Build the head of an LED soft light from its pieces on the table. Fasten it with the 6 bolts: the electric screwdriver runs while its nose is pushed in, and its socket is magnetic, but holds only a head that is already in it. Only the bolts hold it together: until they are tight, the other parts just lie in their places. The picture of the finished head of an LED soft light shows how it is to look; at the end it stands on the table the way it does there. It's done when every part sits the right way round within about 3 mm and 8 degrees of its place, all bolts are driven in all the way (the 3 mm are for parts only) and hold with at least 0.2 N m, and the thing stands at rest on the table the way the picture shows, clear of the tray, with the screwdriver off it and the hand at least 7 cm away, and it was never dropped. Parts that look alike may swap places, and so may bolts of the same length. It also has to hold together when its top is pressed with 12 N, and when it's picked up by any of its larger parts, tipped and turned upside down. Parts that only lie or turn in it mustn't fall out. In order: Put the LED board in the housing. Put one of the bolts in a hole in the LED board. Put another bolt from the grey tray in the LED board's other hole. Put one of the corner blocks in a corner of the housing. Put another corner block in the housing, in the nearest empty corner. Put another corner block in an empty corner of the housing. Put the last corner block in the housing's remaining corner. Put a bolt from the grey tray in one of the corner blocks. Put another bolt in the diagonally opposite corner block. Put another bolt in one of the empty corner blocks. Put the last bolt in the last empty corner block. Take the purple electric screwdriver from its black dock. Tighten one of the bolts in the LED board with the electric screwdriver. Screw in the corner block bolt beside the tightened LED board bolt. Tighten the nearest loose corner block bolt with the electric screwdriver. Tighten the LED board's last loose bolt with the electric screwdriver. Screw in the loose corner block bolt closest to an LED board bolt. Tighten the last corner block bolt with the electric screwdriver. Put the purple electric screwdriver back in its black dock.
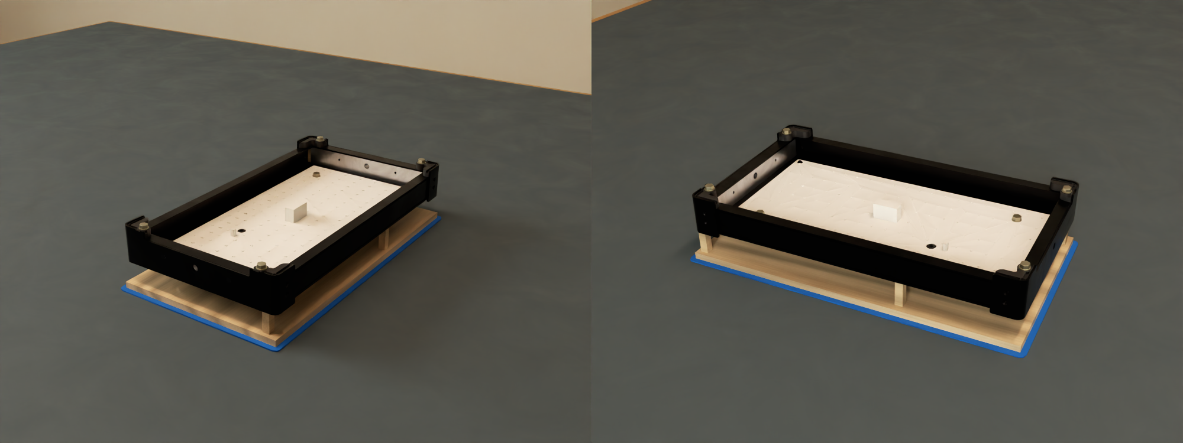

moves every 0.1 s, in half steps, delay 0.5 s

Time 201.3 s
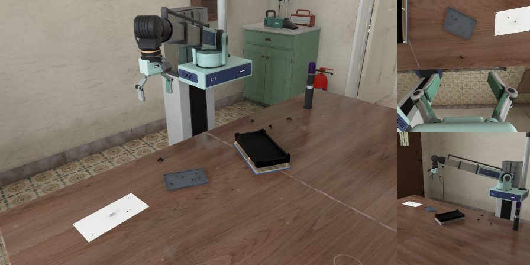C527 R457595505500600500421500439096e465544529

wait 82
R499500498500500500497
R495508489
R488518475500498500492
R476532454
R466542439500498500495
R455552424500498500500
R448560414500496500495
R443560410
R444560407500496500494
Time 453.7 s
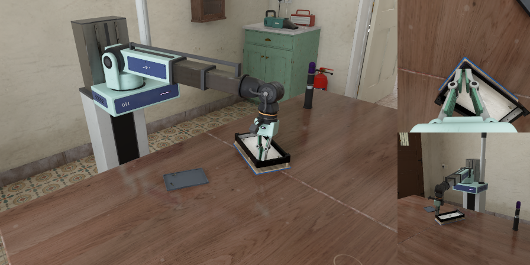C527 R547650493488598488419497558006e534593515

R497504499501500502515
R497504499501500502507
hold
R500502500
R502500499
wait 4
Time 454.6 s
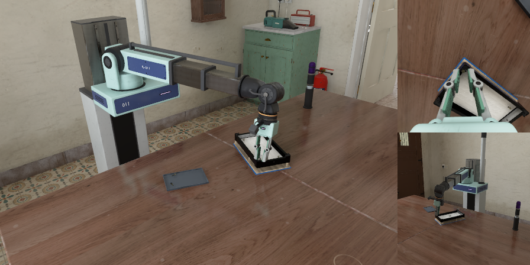C527 R547651493487598488419497558014e534593515

hold
hold
hold
hold
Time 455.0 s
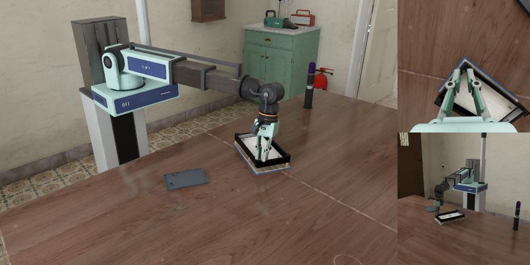C527 R547651493487598488419497558014e534593515

hold
hold
hold
hold
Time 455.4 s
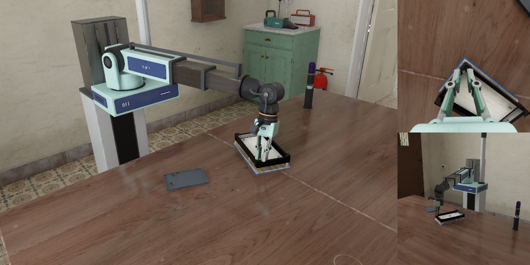C527 R547651493487598488419497558014e534593515

hold
hold
hold
hold
hold
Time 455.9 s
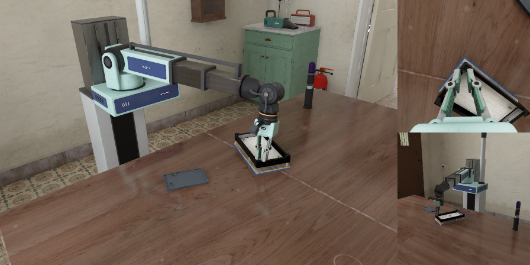C527 R547651493487598488419497558014e534593515

hold
hold
hold
hold
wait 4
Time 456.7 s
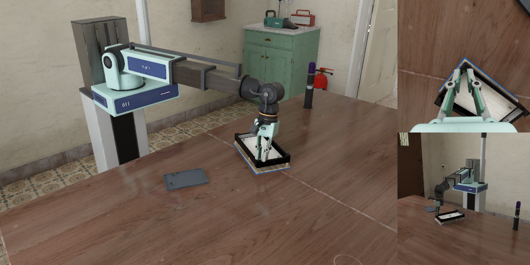C527 R547651493487598488419497558014e534593515

hold
hold
hold
hold
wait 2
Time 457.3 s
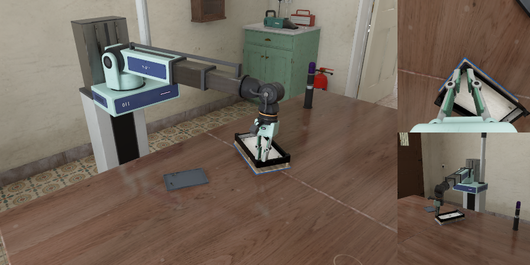C527 R547651493487598488419497558014e534593515

hold
hold
hold
hold
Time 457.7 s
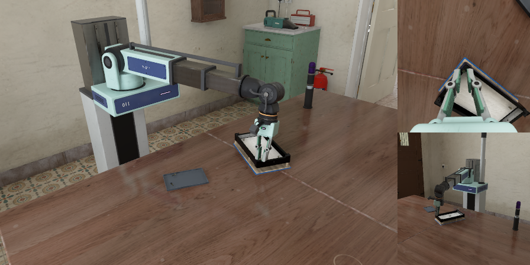C527 R547651493487598488419497558014e534593515

hold
hold
hold
hold
